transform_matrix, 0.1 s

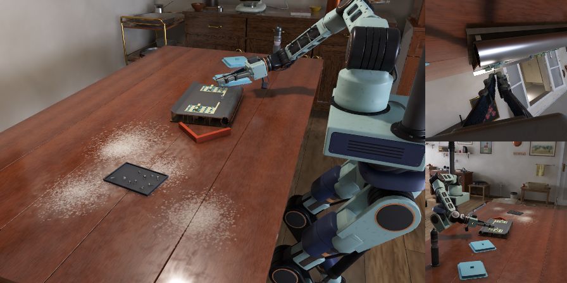R 536 -363 71, 82 50 -28, -52 85 1, 6. Base. Camera 108 933 554, 30 -82 -49, -94 -34 0
matrix: -0.245 -0.519 0.819 0.536 -0.134 0.855 0.502 -0.363 -0.960 0.013 -0.279 0.071; gripper: 0.006
base: 0.000 0.000 0.000

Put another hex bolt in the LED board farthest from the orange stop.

matrix: -0.241 -0.513 0.824 0.542 -0.132 0.859 0.495 -0.369 -0.961 0.011 -0.275 0.066; gripper: 0.000
